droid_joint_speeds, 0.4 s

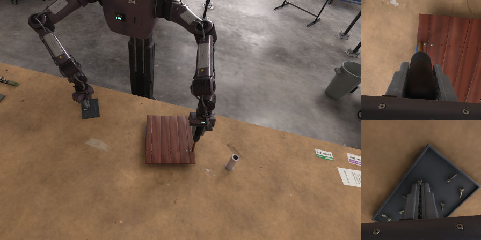R joints 62 36 -91 89 -71 -22 67, 442 -154 15, 0 0 -100, -95 32 0, 2. L joints 100 45 -124 45 -74 24 107, 581 506 198, 2 1 -100, 27 -96 0, 33. Torso joints 768. Base. Camera 1228 452 1038, -64 -4 -77, -21 97 12

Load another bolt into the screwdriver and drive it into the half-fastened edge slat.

[0.00, -0.01, 0.00, -0.01, 0.00, 0.00, 0.00, 1.00, -0.06, -0.03, 0.00, -0.05, 0.04, 0.02, 0.00, 1.00, 0.000, 0.000, 0.000, 0.000]
